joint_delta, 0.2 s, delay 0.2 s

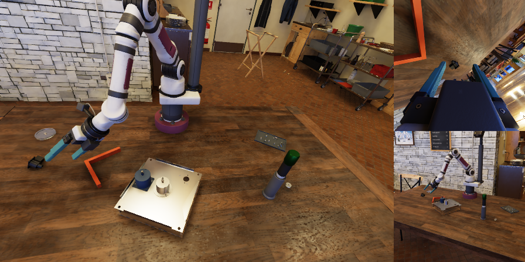R joints 31 36 117 -106 45 6, 307 -359 870, 2 -73 -68, 58 -55 60, 67. Camera 755 -66 1329, -75 20 -62, 17 98 11

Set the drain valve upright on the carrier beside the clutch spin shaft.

R545648461293697294500
